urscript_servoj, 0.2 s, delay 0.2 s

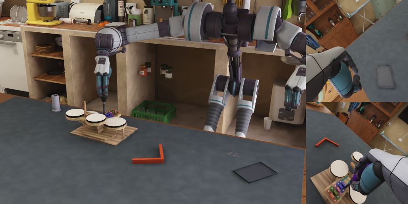R joints 38 77 -6 115 74 -59 7, 653 -455 959, 6 1 -100, 94 34 6, 24, tips 22 36 153, 34 80 155, 9 82 154. L joints 68 67 -23 115 65 -80 24, 690 400 1036, 0 0 -100, -99 17 0, 0, tips 24 -44 134, 27 -72 135, 9 -54 93. Torso joints 420. Base. Camera 2017 472 1547, -84 -41 -37, -44 90 0
servoj([0.6689, 1.3370, -0.1098, 2.0041, 1.2995, -1.0250, 0.1180]) # right
rq_move(203) # right
set_thumb([0.022, 0.036, 0.153]) # right
set_index([0.034, 0.080, 0.155]) # right
set_middle([0.009, 0.082, 0.154]) # right
servoj([1.1787, 1.1714, -0.3990, 2.0109, 1.1429, -1.3899, 0.4102]) # left
rq_move(255) # left
set_thumb([0.024, -0.044, 0.134]) # left
set_index([0.027, -0.072, 0.135]) # left
set_middle([0.009, -0.054, 0.093]) # left
set_torso([0.420])
set_base([0.000, 0.000, 0.0000])

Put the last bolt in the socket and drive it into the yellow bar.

servoj([0.6618, 1.3356, -0.1099, 2.0033, 1.2955, -1.0193, 0.1173]) # right
rq_move(235) # right
set_thumb([0.023, 0.061, 0.145]) # right
set_index([0.032, 0.072, 0.152]) # right
set_middle([0.009, 0.066, 0.148]) # right
servoj([1.1798, 1.1702, -0.3999, 2.0103, 1.1421, -1.3908, 0.4101]) # left
set_thumb([0.025, -0.044, 0.133]) # left
set_base([0.000, 0.000, 0.0001])
